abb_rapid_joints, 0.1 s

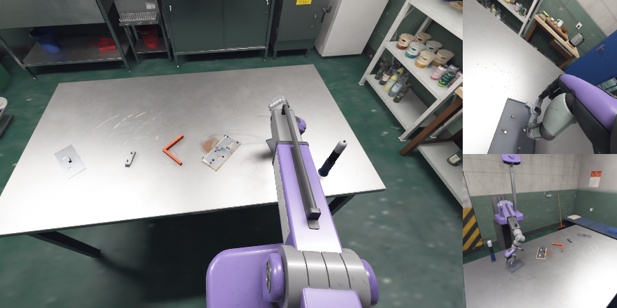R joints 9 77 176 -39 -76 95, 689 -214 73, 0 0 -100, -9 -100 0, 30, tips 15 11 122, 15 80 123, 7 33 70, -8 29 64, -17 31 56. Torso joints 685. Base. Head -6 55. Camera 28 163 894, 57 -6 -82, -10 -99 0
MoveAbsJ [9.0,76.6,175.5,-38.9,-76.3,95.3], vmax, fine, tool0;
g_MoveTo 30.5;
Set_thumb [14.9,10.8,122.4];
Set_index [15.0,80.0,123.1];
Set_middle [7.0,32.6,69.8];
Set_ring [-7.7,29.0,63.7];
Set_little [-17.0,30.9,56.4];
Set_torso [685.0];
Set_base [0.0,0.0,0.0];
Set_head [-5.9,55.0];

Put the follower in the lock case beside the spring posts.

MoveAbsJ [7.3,76.5,151.4,-39.1,-71.0,88.4], vmax, fine, tool0;
g_MoveTo 15.1;
Set_thumb [15.3,19.9,121.4];
Set_index [16.1,68.4,122.6];
Set_middle [6.9,32.7,69.8];
Set_ring [-8.0,29.3,62.3];
Set_little [-16.5,30.9,57.1];
Set_base [0.0,-0.1,0.0];
